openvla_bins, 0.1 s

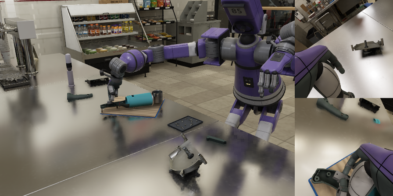R -194 23 1470, -4 99 11, -27 -11 96, 3, tips 18 33 107, 19 57 108, 6 45 63, -10 43 55. L 413 -23 943, 2 94 35, 76 -24 60, 31, tips 15 -15 124, 15 -78 126, 6 -43 74, -10 -40 66. Base. Camera 572, -2 -94 -34

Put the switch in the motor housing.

128 129 128 128 128 128 0 128 128 128 128 128 128 128 128 128 128 128 128 128 128 128 128 128 128 81 128 128 128 128 128 128 128 128 128 128 128 128 128 128 128
